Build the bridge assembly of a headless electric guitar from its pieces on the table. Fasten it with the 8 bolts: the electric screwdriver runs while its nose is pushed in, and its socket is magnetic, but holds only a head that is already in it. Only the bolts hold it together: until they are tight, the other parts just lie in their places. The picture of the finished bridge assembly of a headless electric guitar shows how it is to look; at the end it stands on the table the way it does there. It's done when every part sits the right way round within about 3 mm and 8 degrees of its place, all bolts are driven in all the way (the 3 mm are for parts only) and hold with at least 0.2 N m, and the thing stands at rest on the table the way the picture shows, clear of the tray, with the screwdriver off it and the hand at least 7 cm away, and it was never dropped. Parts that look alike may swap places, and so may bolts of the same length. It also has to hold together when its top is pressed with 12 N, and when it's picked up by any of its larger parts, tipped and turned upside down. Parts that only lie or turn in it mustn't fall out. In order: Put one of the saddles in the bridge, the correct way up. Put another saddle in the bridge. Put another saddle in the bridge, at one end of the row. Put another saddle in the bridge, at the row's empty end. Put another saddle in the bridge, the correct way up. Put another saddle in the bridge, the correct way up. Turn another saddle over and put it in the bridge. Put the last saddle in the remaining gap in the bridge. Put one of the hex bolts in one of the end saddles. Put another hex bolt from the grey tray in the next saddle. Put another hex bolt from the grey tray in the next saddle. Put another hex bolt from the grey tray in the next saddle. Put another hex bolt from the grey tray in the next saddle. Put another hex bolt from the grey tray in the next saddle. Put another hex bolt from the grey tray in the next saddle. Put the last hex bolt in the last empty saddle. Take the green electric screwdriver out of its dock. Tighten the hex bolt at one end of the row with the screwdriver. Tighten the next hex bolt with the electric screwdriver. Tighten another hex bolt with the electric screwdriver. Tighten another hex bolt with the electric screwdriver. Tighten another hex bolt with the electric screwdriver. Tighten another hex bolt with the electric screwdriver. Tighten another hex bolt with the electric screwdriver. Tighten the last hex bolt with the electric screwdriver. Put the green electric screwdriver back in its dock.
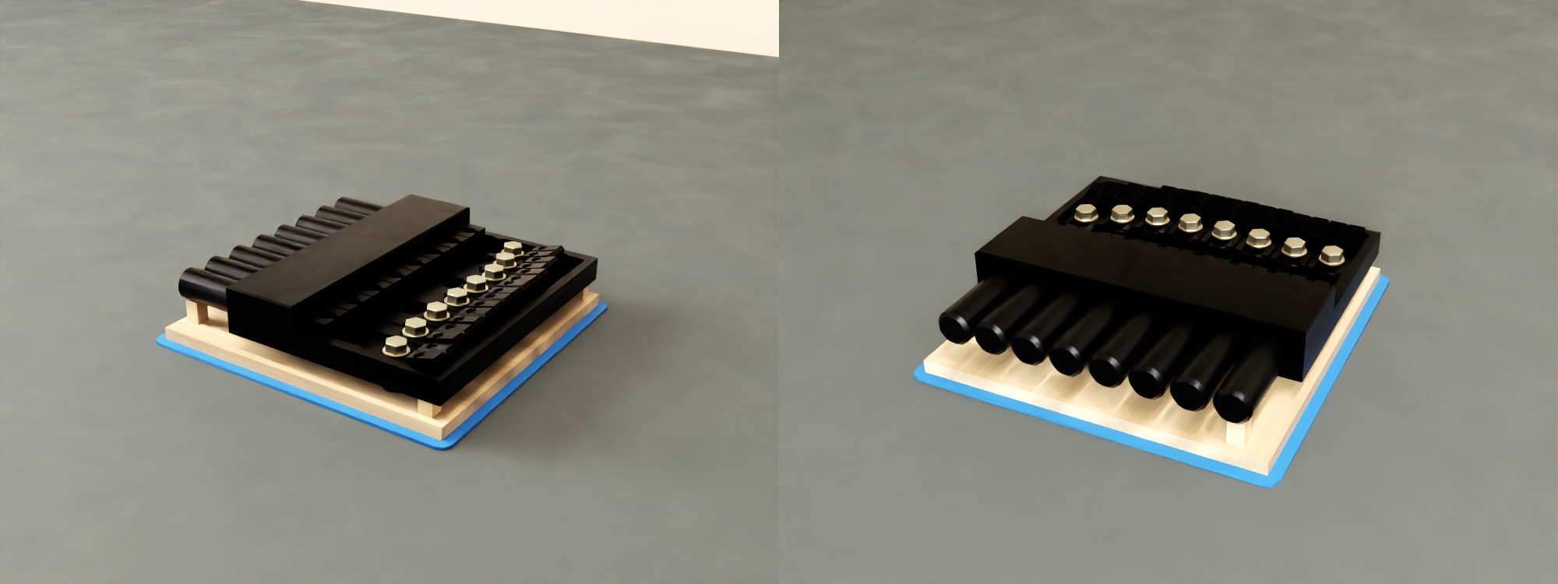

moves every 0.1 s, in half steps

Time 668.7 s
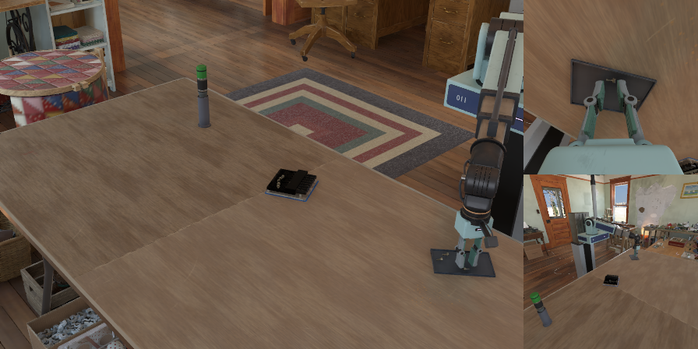C531 R624758573500600500402500481021e633694596

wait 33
R500502500
R500508500502504502500
R500512500502506502500
R500514500
R500514500
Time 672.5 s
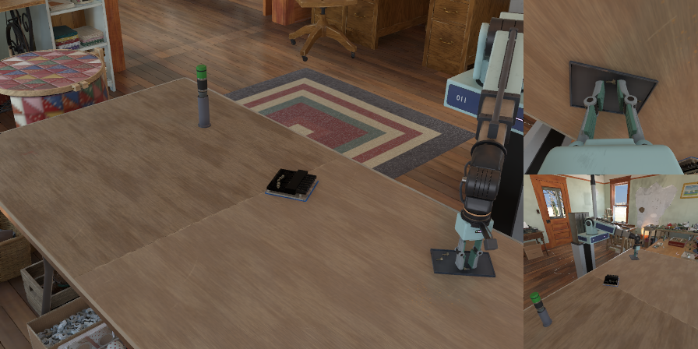C531 R624760573499600501401499483021e633696595

R500510500
R500506500
hold
R500502500500500500491
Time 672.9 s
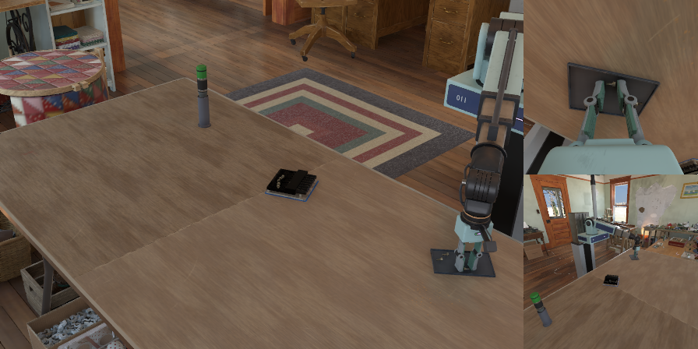C531 R624761573499600501401499484021e633697595

hold
hold
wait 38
R500500500
R498486502
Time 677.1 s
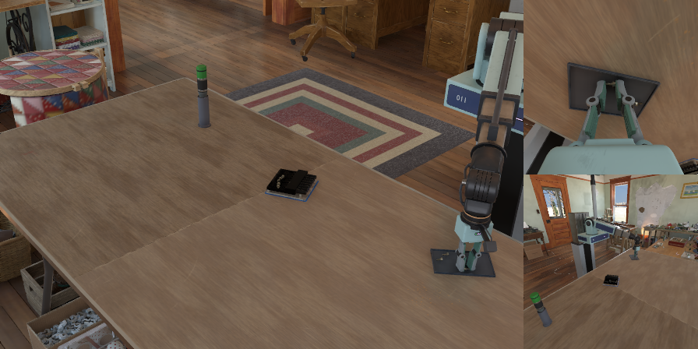C531 R624761573499600501401499484016e633697595

R495470505500498500500
R477456521500490500500
R455450543500482500500
R430454566500472500500
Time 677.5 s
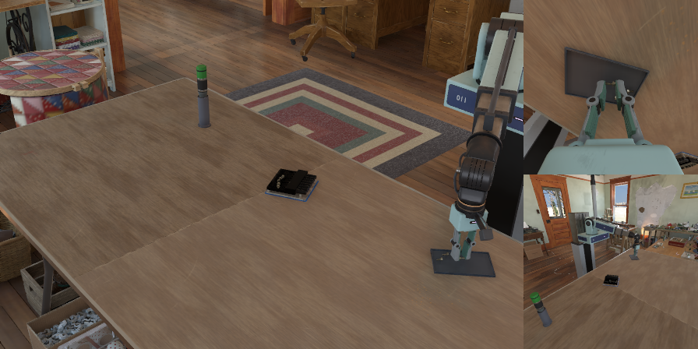C531 R619754578499600501403499477016e631692598

R414464581500466500500
R406476589500460500500
R402486595500458502500
R400492596502458502500
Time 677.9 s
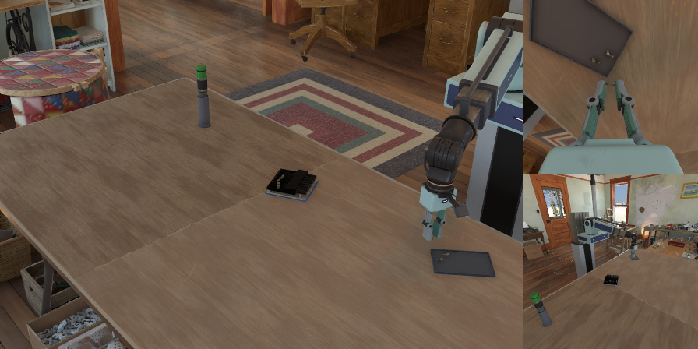C531 R603750593499600500410499455016e619687612

R398498598502460502500
R396502597502460500500
R396508595500458500500
R399514594500458500500
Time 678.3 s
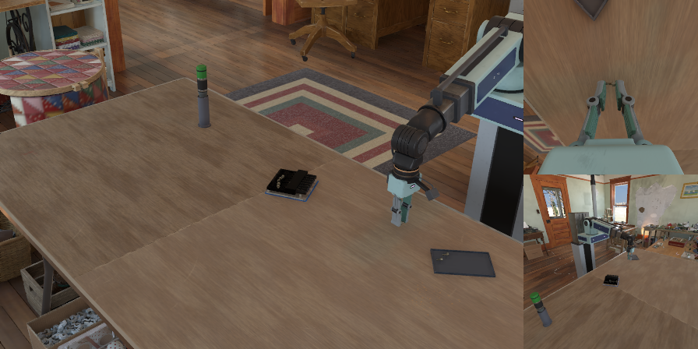C531 R586750609499600500424499435016e605687626

R403522591500460502500
R413532583502464502500
R426538571502470502500
R448542550502478500500
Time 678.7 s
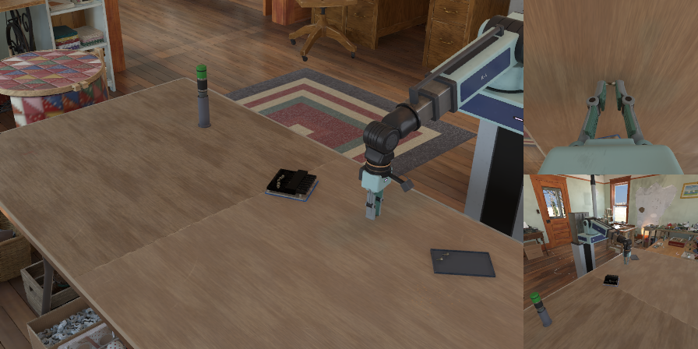C531 R572755623499600500439499421016e592691638

R467540529
R485536513500494500500
R495528505
R498516502
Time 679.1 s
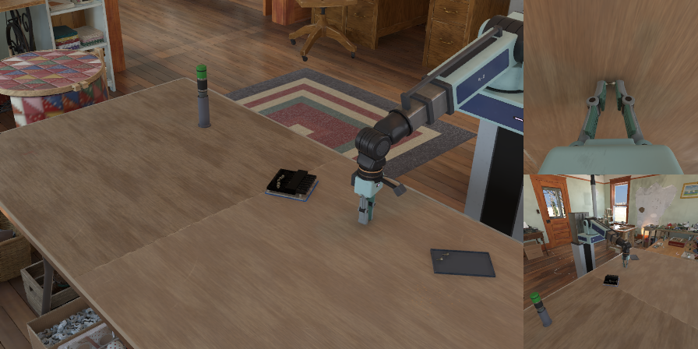C531 R569761626499600500442499419016e588696640

R500508500500500500514
R500502500500500500509
hold
R500500500
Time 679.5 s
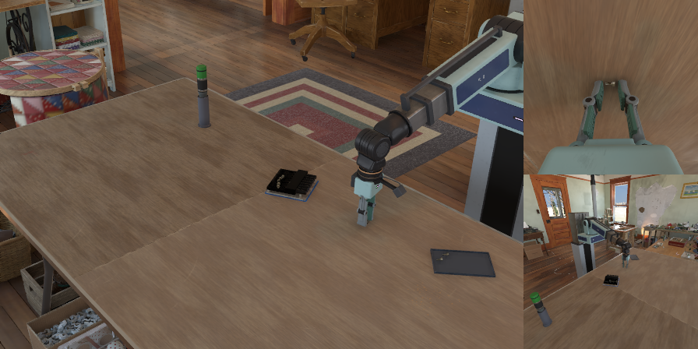C531 R568762626499600499442499419025e588697640

hold
hold
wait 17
R502500500500506500500
R504500499500518500500
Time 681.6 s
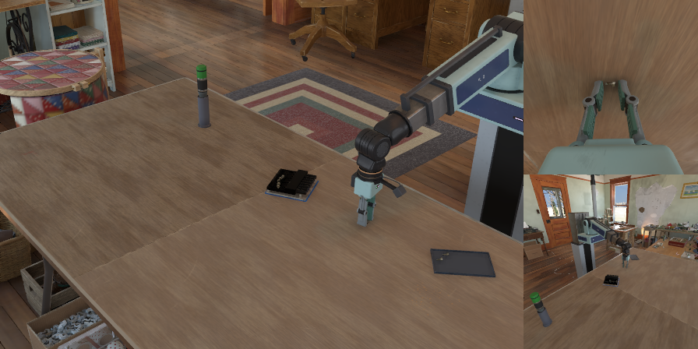C531 R569762626499600499440499420025e588697640

R504498499500536500500
R505496497500554498500
R505496495500570498500
R506498493500580498500
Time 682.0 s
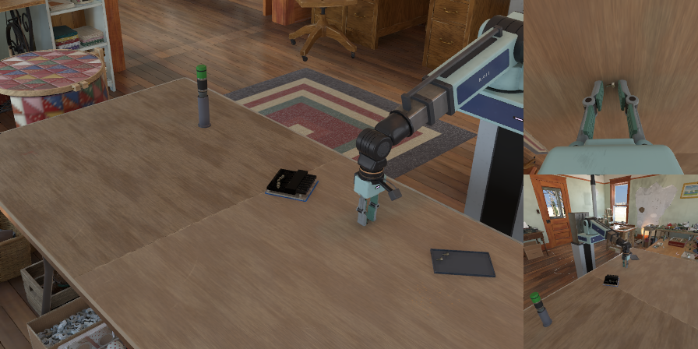C531 R570761625500600500418500443025e589697640

R506498493500586500500
R504498491500588500500
R500500490500588500500
R498502489500588500500
